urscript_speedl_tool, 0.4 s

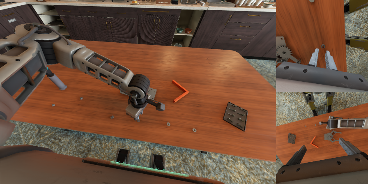R 92 9 212, 0 100 -1, -99 0 14, 110. L 3 425 191, 0 100 0, -56 0 -83, 23. Base. Head 8 52. Camera 1247, 0 79 62, 100 0 0

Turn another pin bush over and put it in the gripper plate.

speedl(in_tool([0.000, 0.000, 0.000, 0.00, 0.00, 0.00]), a=5) # right
rq_move(0) # right
speedl(in_tool([0.005, 0.011, 0.044, 0.01, 0.00, -0.03]), a=5) # left
rq_move(201) # left
set_base([0.000, 0.000, 0.000])
set_head([0.00, 0.00])
